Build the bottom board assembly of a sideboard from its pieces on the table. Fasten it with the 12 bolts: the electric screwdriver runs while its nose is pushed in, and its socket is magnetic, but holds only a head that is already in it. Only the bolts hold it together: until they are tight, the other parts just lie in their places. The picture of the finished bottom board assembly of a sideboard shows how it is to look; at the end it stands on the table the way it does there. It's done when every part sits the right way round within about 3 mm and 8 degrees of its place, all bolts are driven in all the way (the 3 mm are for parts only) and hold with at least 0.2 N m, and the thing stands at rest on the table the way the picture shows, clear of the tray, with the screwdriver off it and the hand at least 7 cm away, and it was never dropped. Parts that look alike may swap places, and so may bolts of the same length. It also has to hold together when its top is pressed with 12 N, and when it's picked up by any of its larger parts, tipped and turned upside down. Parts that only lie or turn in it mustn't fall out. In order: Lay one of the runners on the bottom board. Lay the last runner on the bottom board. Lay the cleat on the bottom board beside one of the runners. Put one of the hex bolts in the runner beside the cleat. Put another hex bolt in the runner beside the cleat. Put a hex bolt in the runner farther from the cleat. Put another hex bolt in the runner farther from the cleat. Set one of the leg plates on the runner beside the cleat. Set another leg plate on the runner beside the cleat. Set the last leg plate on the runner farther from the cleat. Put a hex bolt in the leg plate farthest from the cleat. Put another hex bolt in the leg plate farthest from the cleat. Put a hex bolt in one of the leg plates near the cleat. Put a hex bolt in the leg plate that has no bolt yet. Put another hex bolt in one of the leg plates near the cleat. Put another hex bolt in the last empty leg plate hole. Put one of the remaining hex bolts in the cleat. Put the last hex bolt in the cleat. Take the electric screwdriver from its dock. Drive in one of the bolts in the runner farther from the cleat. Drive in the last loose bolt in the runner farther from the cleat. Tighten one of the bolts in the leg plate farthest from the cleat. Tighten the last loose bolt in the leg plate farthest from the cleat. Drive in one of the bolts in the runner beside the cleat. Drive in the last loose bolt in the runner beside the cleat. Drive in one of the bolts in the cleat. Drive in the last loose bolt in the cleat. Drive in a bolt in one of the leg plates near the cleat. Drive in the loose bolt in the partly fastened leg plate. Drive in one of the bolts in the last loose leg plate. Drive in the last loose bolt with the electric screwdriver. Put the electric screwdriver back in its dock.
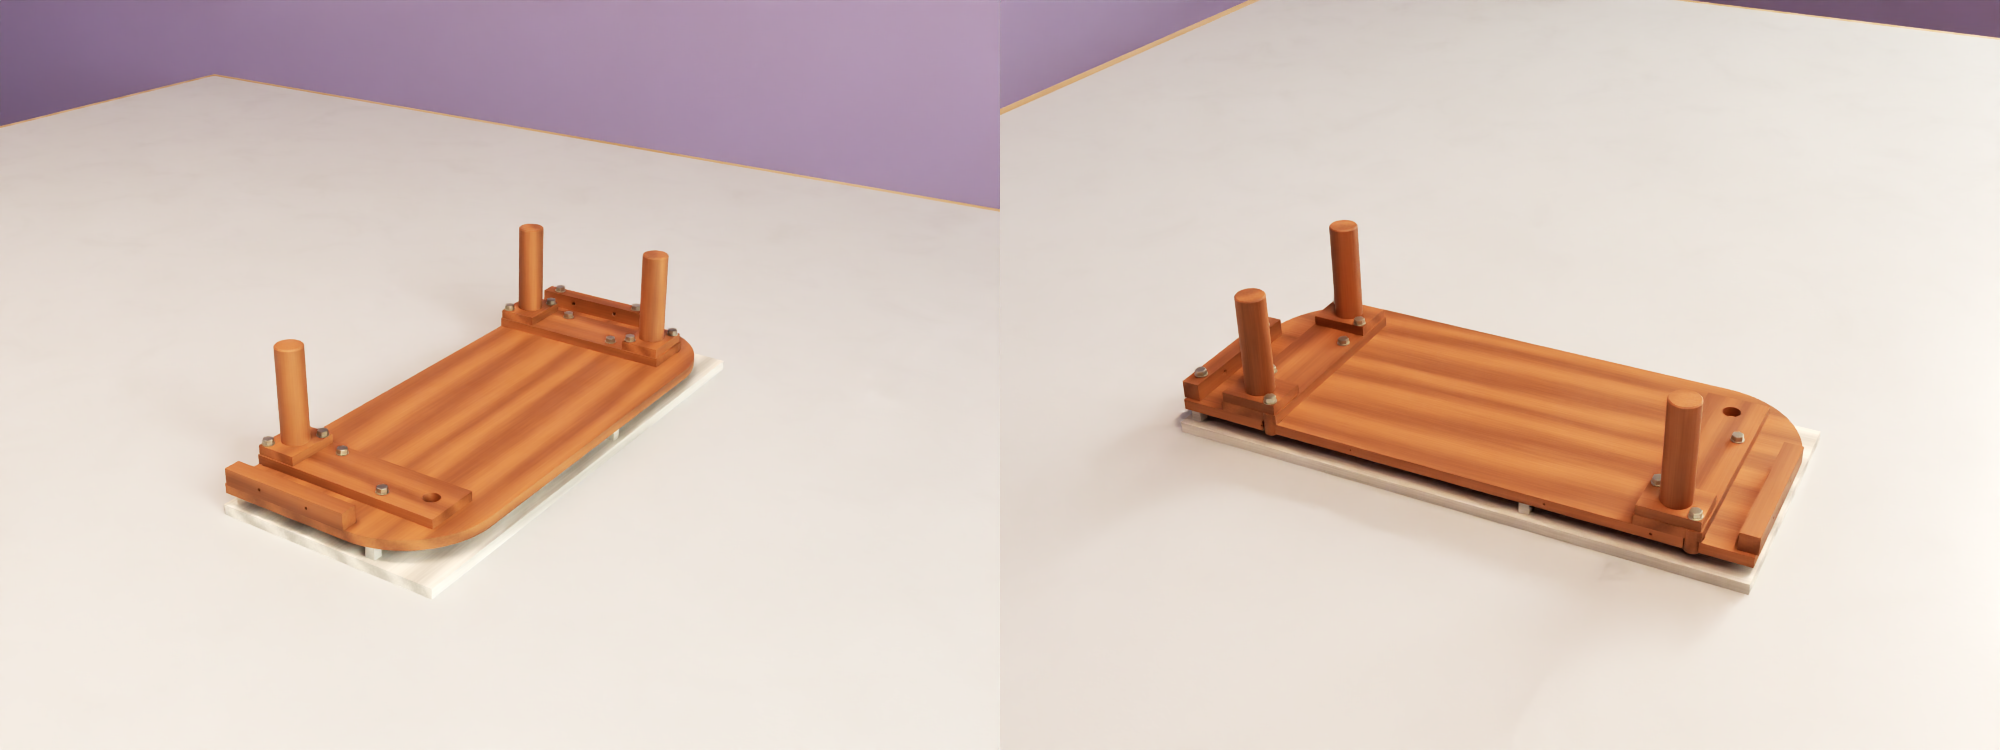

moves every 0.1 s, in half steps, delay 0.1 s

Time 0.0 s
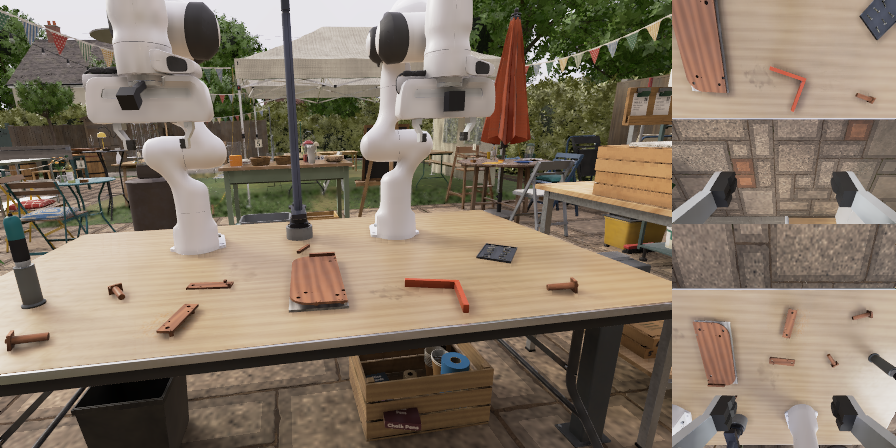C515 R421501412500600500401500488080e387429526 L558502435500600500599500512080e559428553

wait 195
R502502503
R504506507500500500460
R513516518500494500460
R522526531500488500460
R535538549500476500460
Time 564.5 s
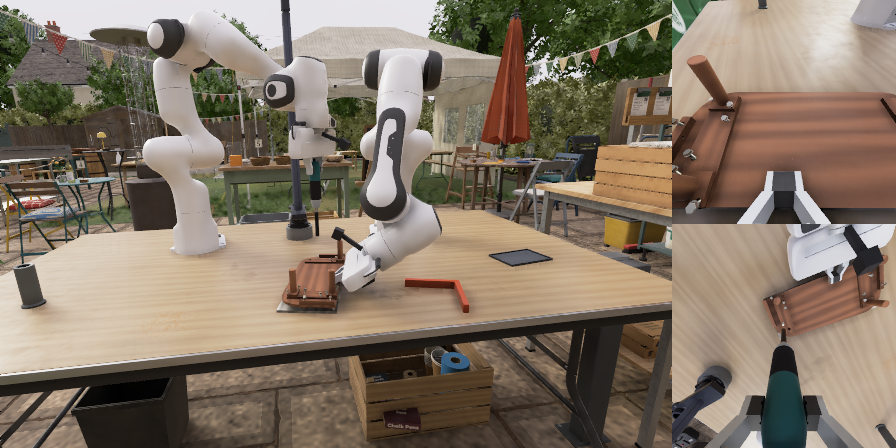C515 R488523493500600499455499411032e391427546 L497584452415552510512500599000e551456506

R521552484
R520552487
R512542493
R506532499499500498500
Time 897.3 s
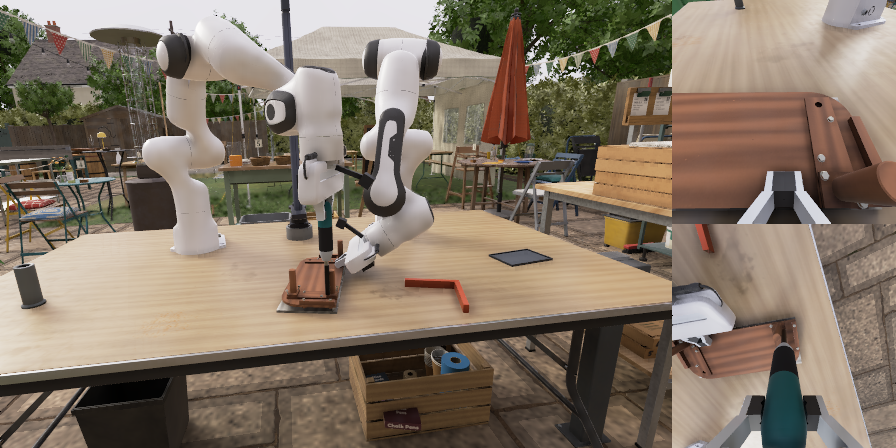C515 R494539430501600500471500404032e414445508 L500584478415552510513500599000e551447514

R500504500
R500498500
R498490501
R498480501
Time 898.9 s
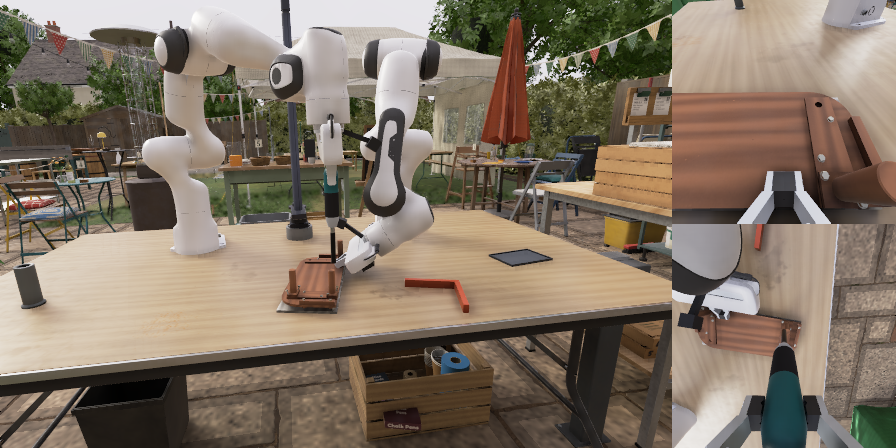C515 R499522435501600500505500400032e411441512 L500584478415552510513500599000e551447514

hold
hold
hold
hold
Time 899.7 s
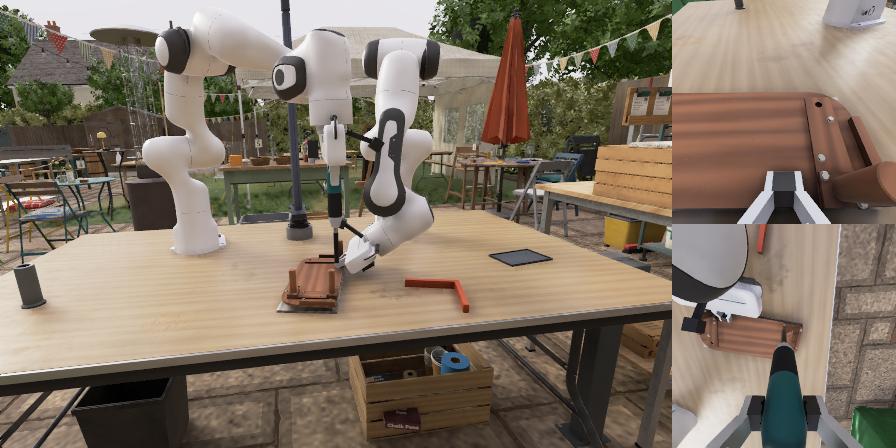C515 R500522436501600500506500400032e411441512 L500584478415552510513501599000e551447514

hold
hold
hold
hold
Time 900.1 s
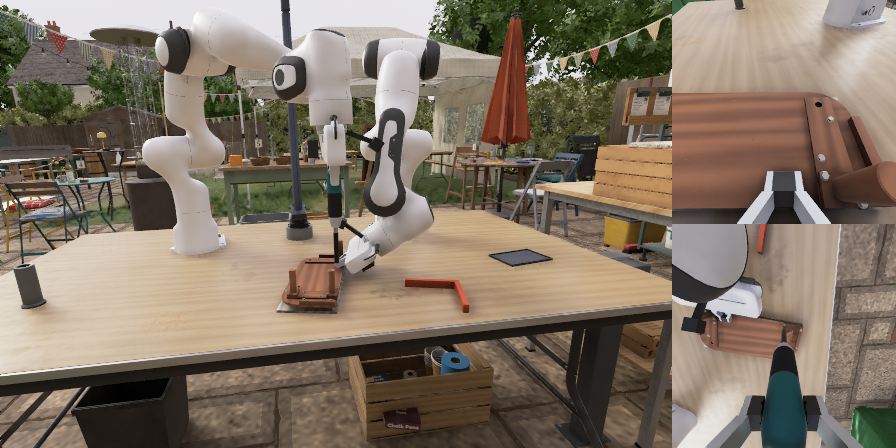C515 R500522436501600500505500400032e411441512 L500584478415552510513501599000e551447514

hold
hold
hold
hold
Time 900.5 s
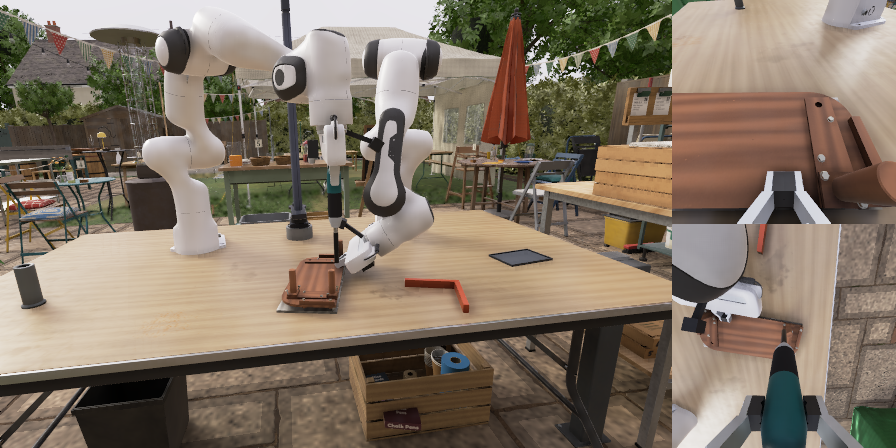C515 R500522436501600500505500400032e411441512 L500584478415552510513501599000e551447514

hold
hold
hold
hold
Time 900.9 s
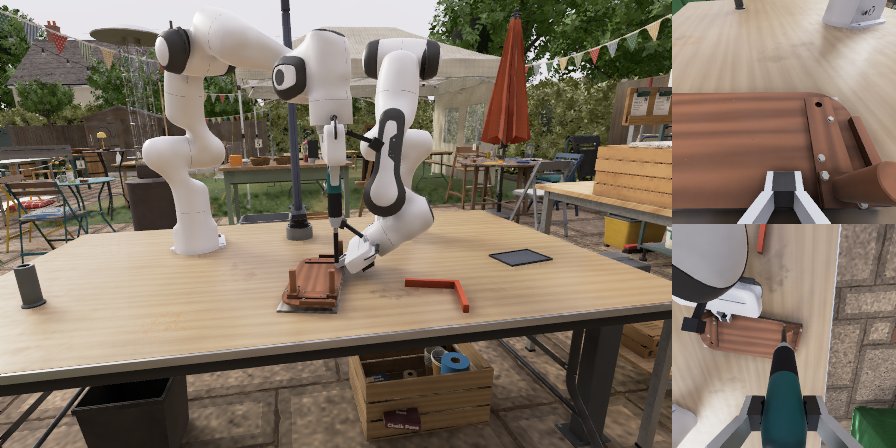C515 R500522436501600500506500400032e411441512 L500584478415552510513501599000e551447514

hold
hold
hold
hold
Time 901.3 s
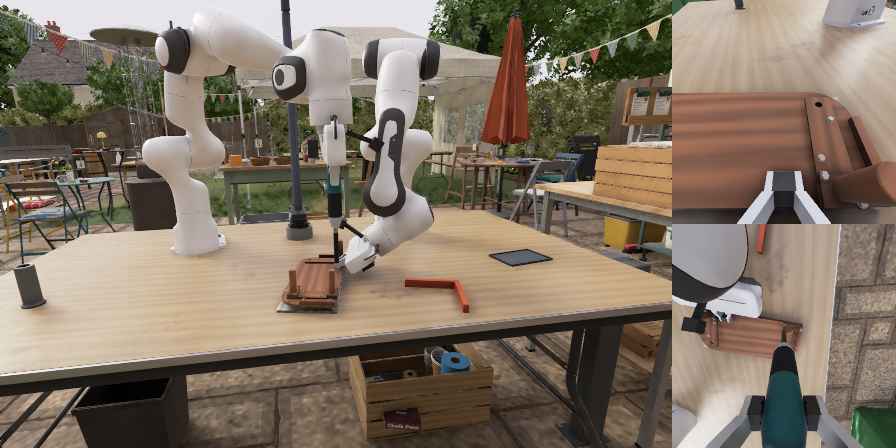C515 R500522436501600500505500400032e411441512 L500584478415552510513501599000e551447514

hold
hold
hold
hold
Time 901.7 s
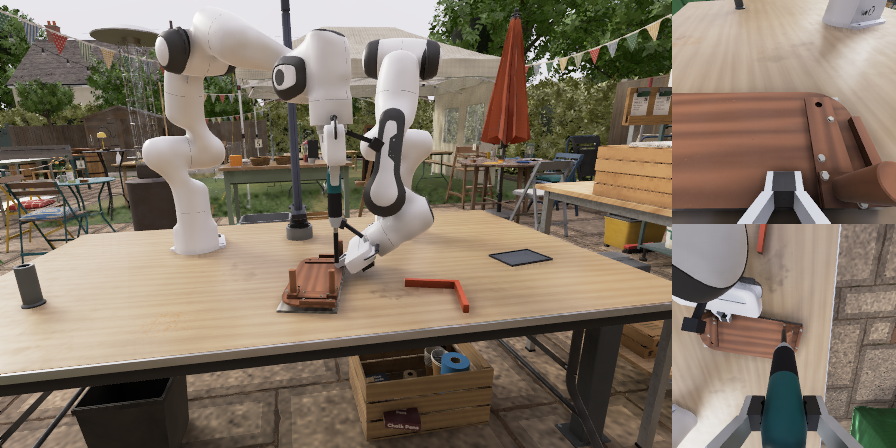C515 R500522436501600500506500400032e411441512 L500584478415552510513501599000e551447514

hold
hold
hold
hold
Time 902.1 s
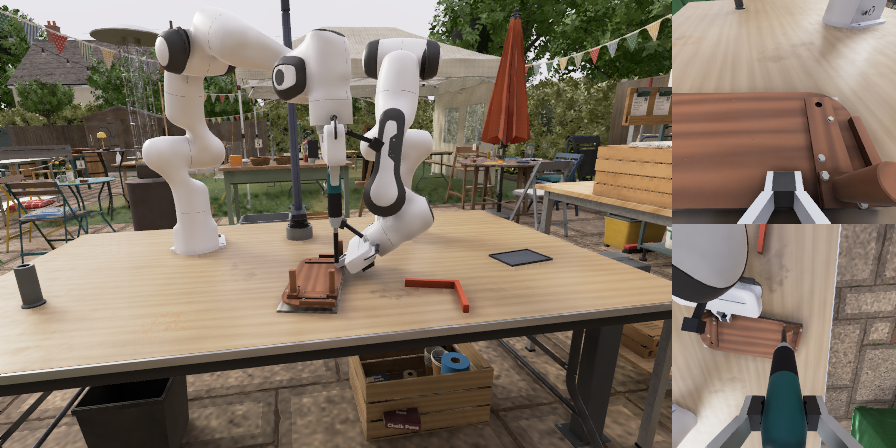C515 R500522436501600500505500400032e411441512 L500584478415552510513501599000e551447514

hold
hold
hold
hold
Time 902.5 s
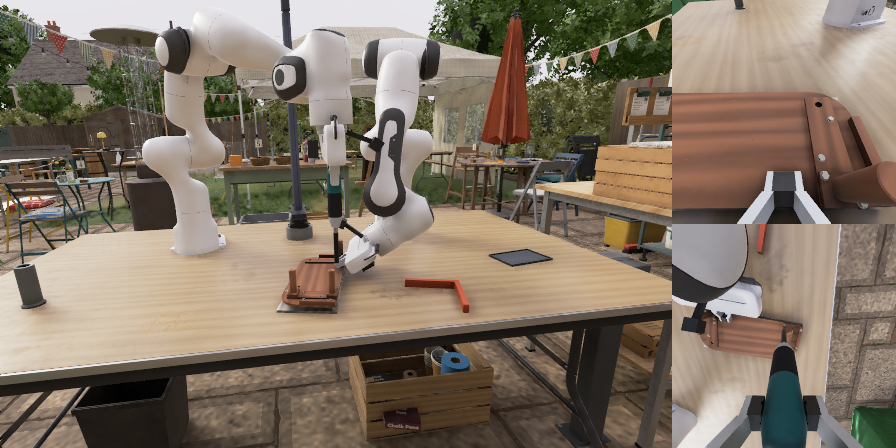C515 R500522436501600500506500400032e411441512 L500584478415552510513501599000e551447514

hold
hold
hold
hold
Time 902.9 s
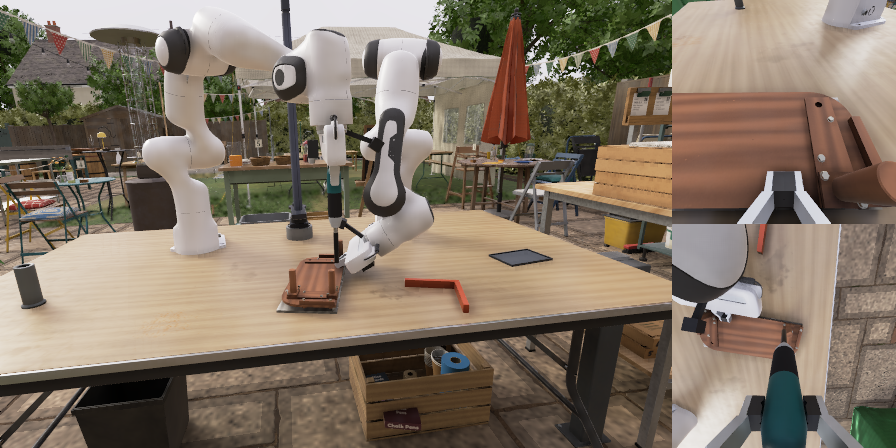C515 R500522436501600500505500400032e411441512 L500584478415552510513501599000e551447514

hold
hold
hold
hold
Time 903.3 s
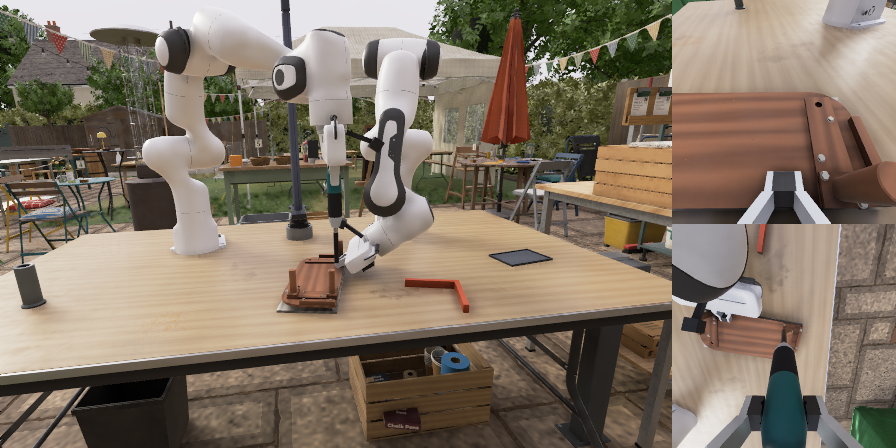C515 R500522436501600500506500400032e411441512 L500584478415552510513501599000e551447514

hold
hold
hold
hold
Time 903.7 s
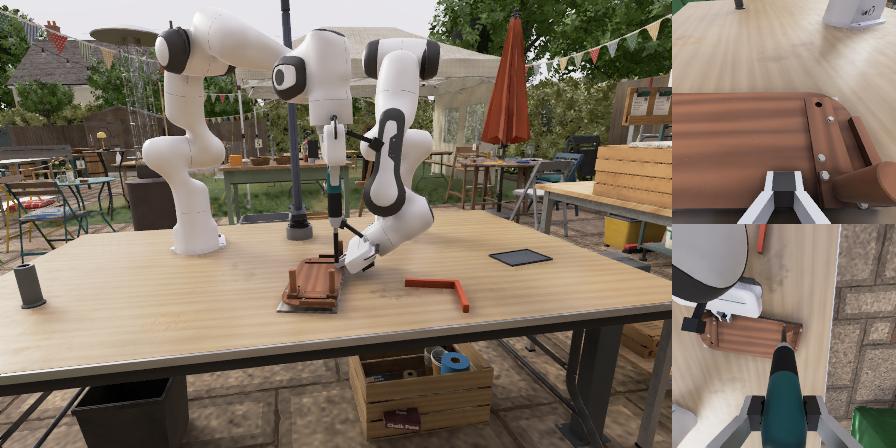C515 R500522436501600500506500400032e411441512 L500584478415552510513501599000e551447514

hold
hold
hold
hold
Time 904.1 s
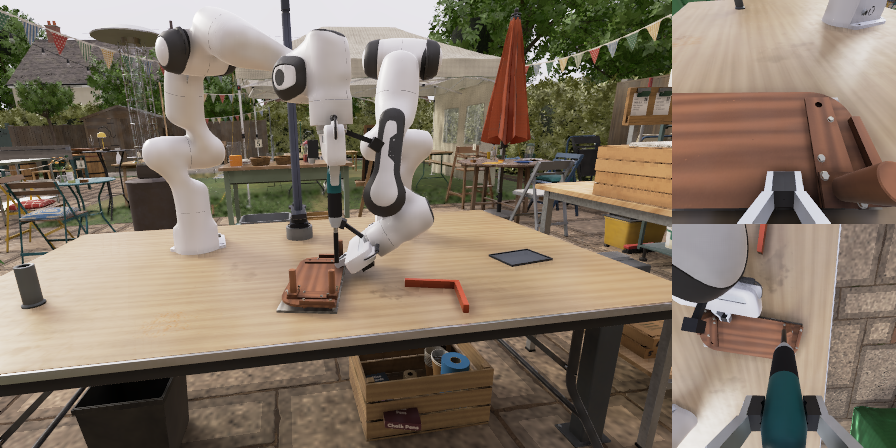C515 R500522436501600500506500400032e411441512 L500584478415552510513501599000e551447514

hold
hold
hold
hold
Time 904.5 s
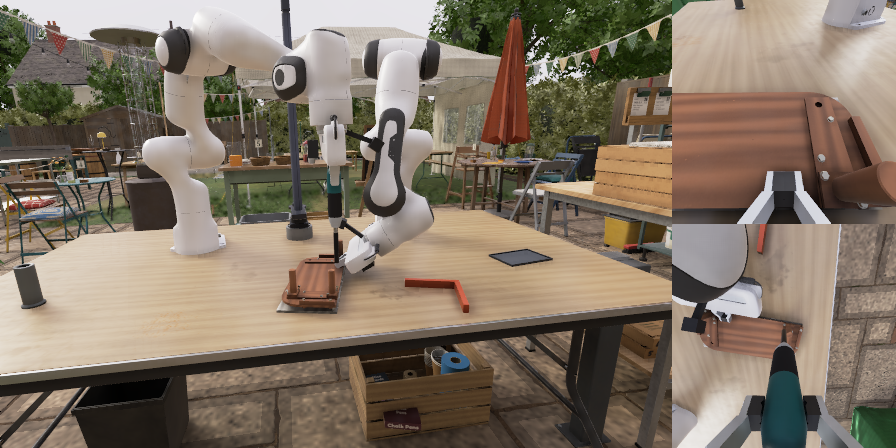C515 R500522436501600500506500400032e411441512 L500584478415552510513501599000e551447514

hold
hold
hold
hold
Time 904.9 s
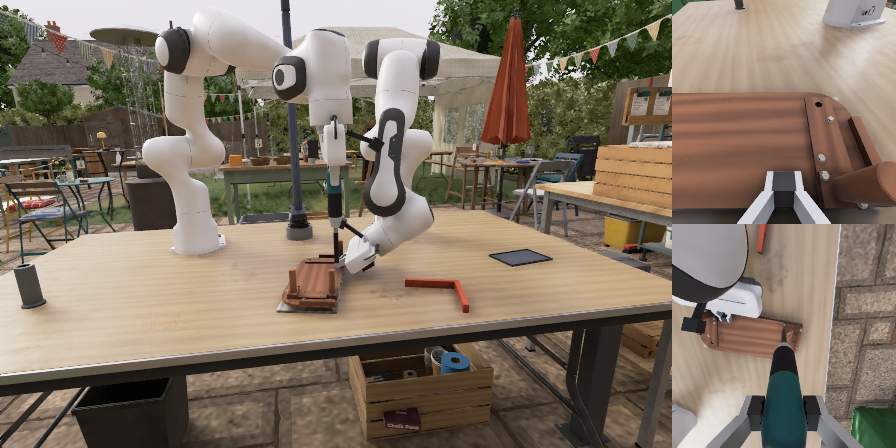C515 R500522436501600500506500400032e411441512 L500584478415552510513501599000e551447514

R500504500
R502512499
R502528499
R500544500
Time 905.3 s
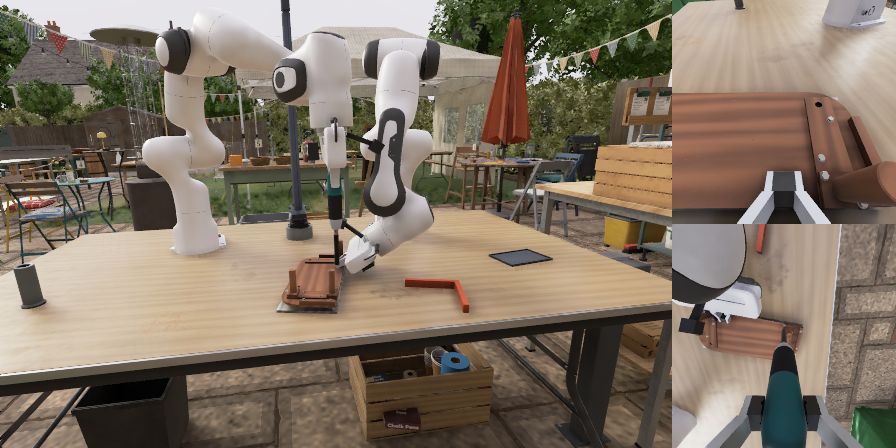C515 R500524436501600500505500400032e412441512 L500584478415552510513500599000e551447514

R497548499
R495540498
R495526496
R494520497
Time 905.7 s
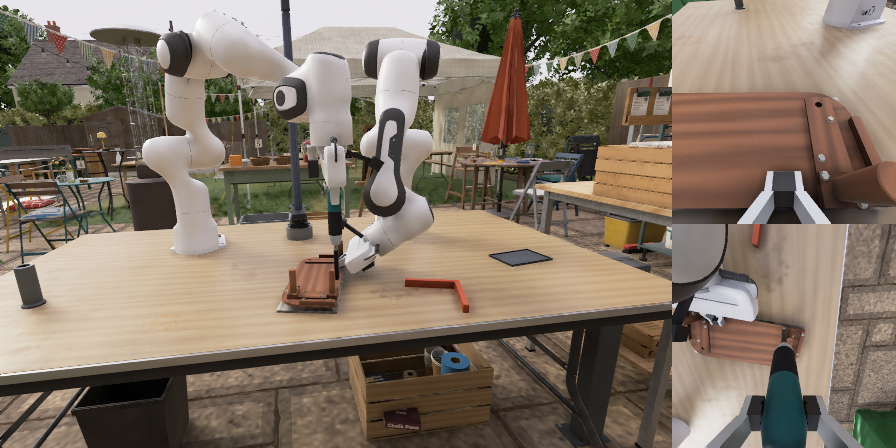C515 R499533436501600500505500400032e413443510 L500584478415552510513500599000e551447514

R495512496
R496506497
R499502498
hold
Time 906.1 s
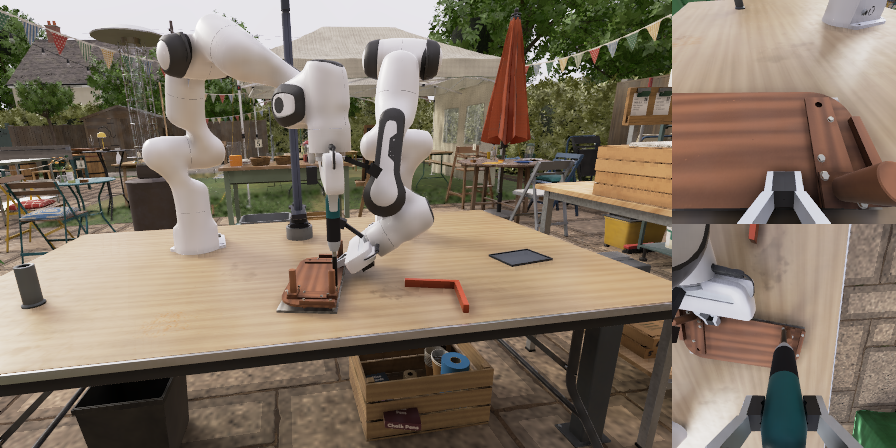C515 R499536435501600500506500400032e413444509 L500584478415552510513500599000e551447514

R501500497
hold
hold
R498500501
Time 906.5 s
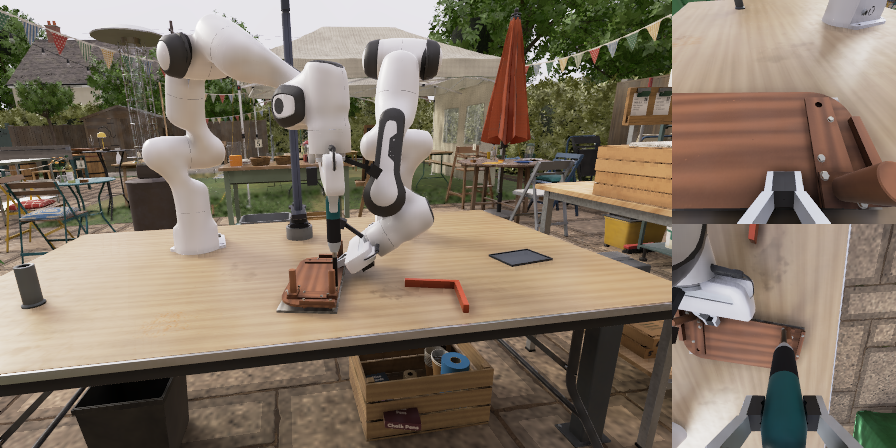C515 R499536435502600500506500400032e413444509 L500584478415552510513500599000e551447514

hold
hold
hold
hold
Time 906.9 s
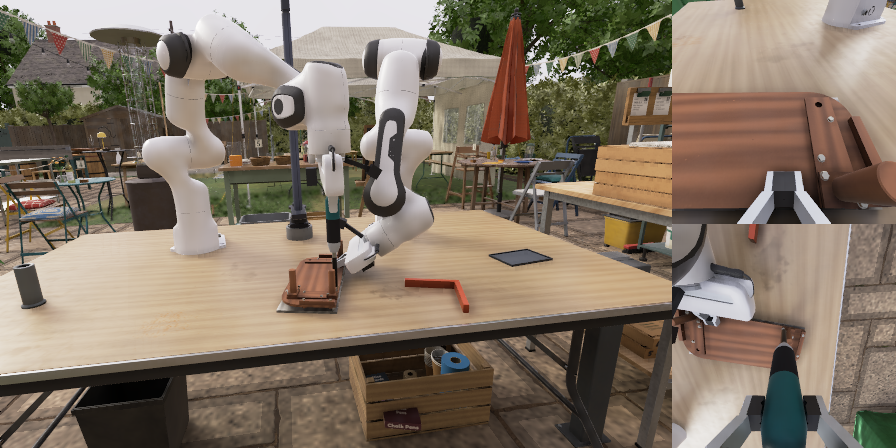C515 R499536435502600500506500400032e413444509 L500584478415552510513500599000e551447514

R502500499
hold
R503502501
hold
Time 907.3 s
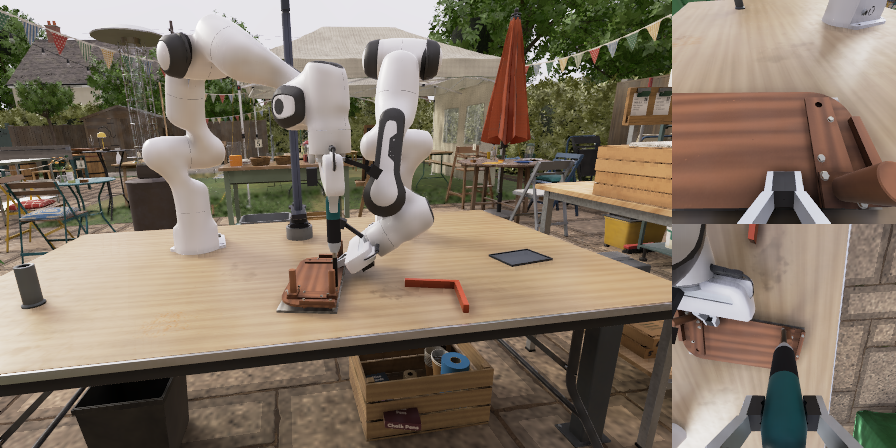C515 R499537435502600500505500400032e413444509 L500584478415552510513500599000e551447514

hold
R502500499
hold
R501502502
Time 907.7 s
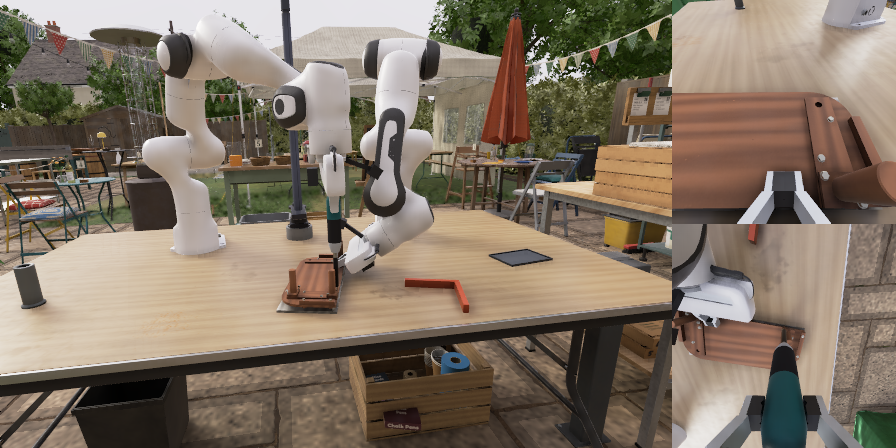C515 R499537435502600500505500400032e414444509 L500584478415552510513500599000e551447514

hold
R500502500
hold
hold
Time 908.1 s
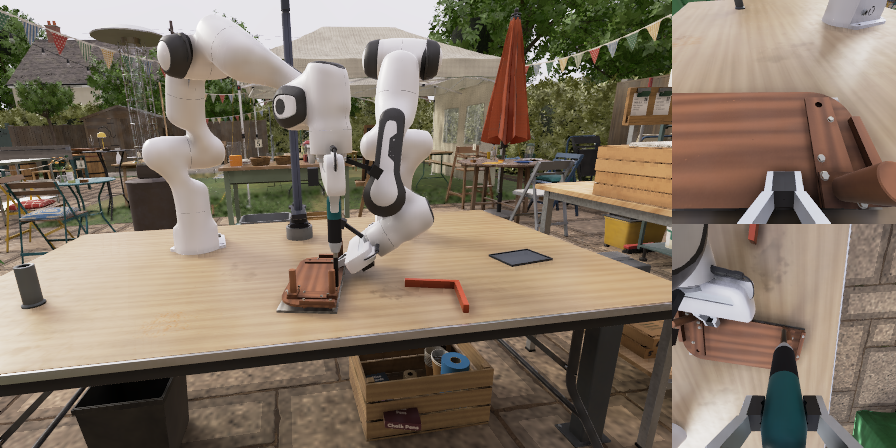C515 R499537435501600500506500400032e414444509 L500584478415552510513500599000e551447514

hold
hold
hold
hold
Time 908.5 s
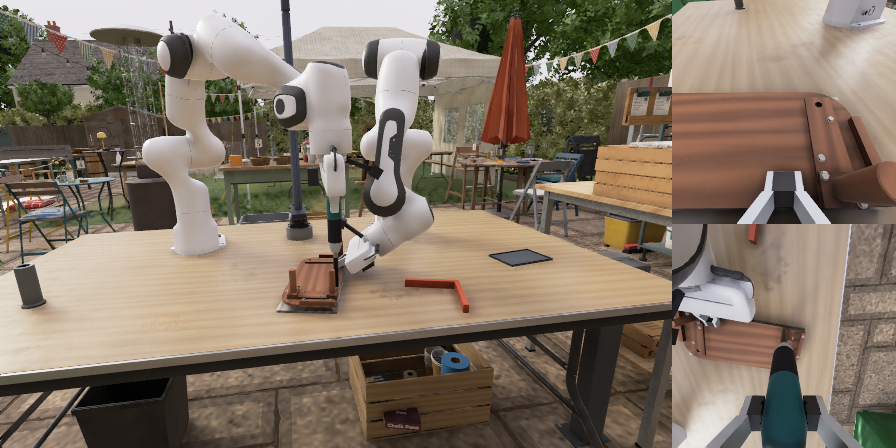C515 R499537435501600500506500400032e414444509 L500584478415552510513500599000e551447514

hold
hold
hold
hold
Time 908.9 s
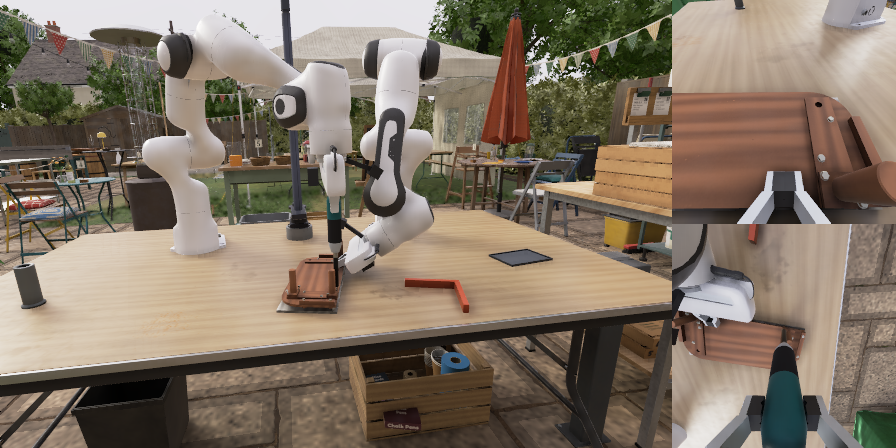C515 R499537435501600500506500400032e414444509 L500584478415552510513500599000e551447514

hold
hold
hold
hold
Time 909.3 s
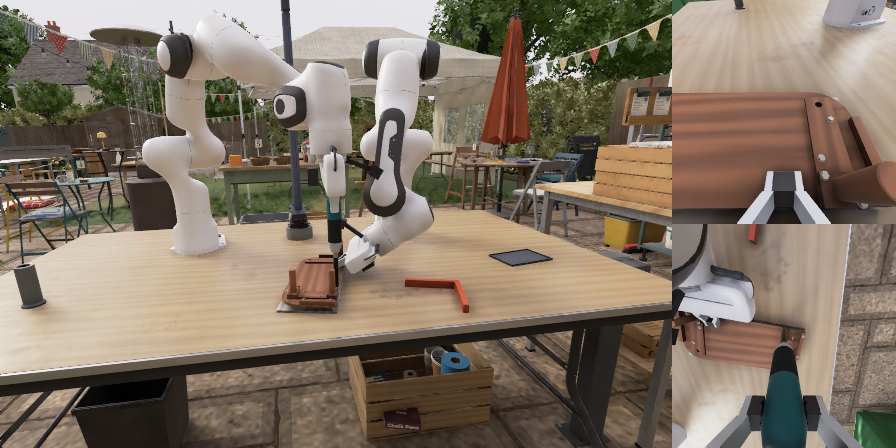C515 R499537435501600500506500400032e414444509 L500584478415552510513500599000e551447514

hold
R500500500
R500498500498504501500
R500498500498514501500
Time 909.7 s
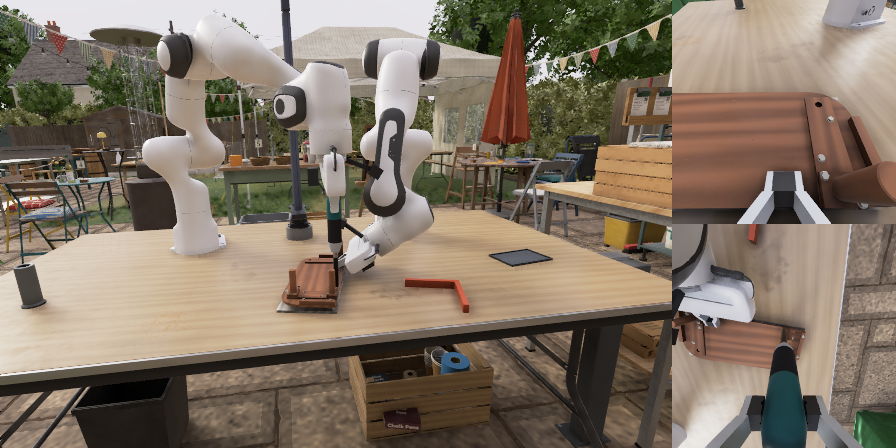C515 R499537435501600500505500400032e414444509 L500584478415552510513500599000e551447514

R500498500500526500500
R500498500500534500500
R500498500500536500500
R500498500500530500500
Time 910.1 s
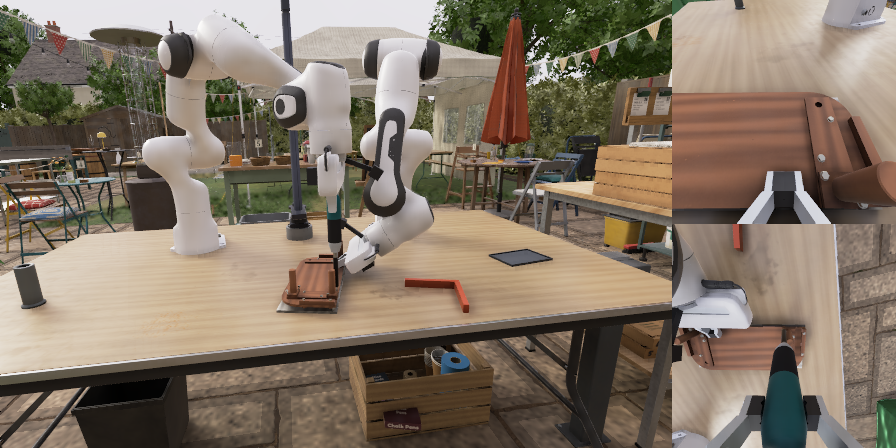C515 R499537435501600500485500401032e414444509 L500584478415552510513500599000e551447514

R500498500500524500500
R499500498500514500500
R497500499
hold
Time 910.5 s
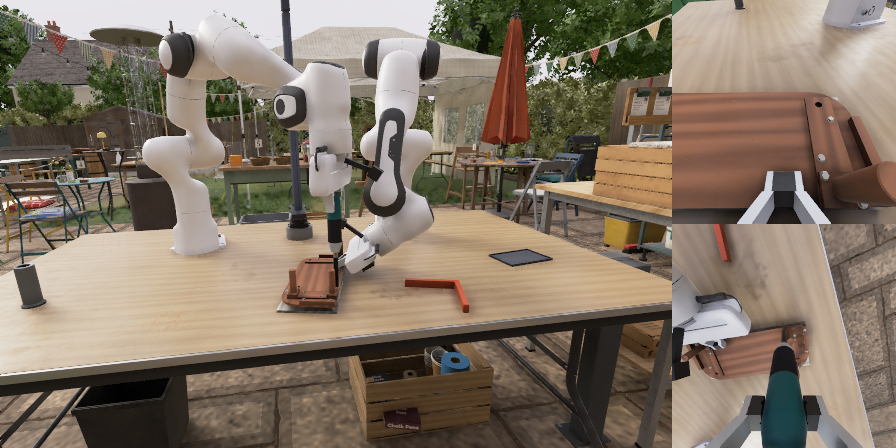C515 R499537435502600500471500404032e414444510 L500584478415552510513500599000e551447514

hold
R500502500
hold
R500504500
